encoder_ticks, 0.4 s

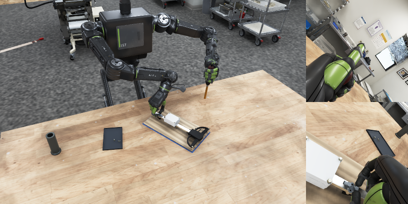R joints 75 -7 -99 69 53 -110 142, 486 22 25, 5 -4 -100, 42 -91 6, 2, tips 18 35 106, 19 59 108, 6 45 65, -10 42 58, -22 41 52. L joints 46 69 -56 104 44 13 121, 549 219 293, 25 -96 11, -96 -26 -6, 0, tips 67 -95 79, 21 -45 81, 5 -38 75, -12 -37 74, -29 -51 78. Torso joints 363. Base. Camera 1402 -383 907, -73 30 -62, 37 93 1
2899,1967,925,2836,2647,791,3666,2,18,35,106,19,59,108,6,45,65,-10,42,58,-22,41,52,2572,2837,1409,3236,2545,2198,3430,0,67,-95,79,21,-45,81,5,-38,75,-12,-37,74,-29,-51,78,363,0,0,2048

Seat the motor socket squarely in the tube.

2900,1967,926,2835,2646,791,3665,6,18,32,106,19,59,108,6,44,65,-10,42,58,-21,41,53,2574,2839,1407,3237,2544,2195,3431,0,65,-96,80,22,-45,78,5,-39,72,-12,-38,72,-29,-52,77,364,0,0,2048
